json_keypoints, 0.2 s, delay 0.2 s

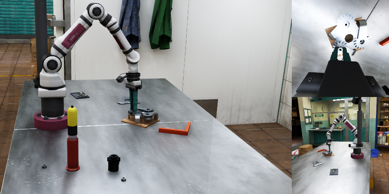R 384 9 823, 4 -8 -100, 36 -93 8, 15. Camera -16 -1705 1391, 25 93 -28, 97 -25 4
{"arm": {"points": [379.5, 18.0, 942.3, 377.4, 25.4, 821.2, 390.1, -7.5, 824.1]}}

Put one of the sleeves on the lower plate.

{"arm": {"points": [382.6, 7.1, 939.9, 378.7, 19.5, 819.8, 388.4, -5.7, 819.9]}}
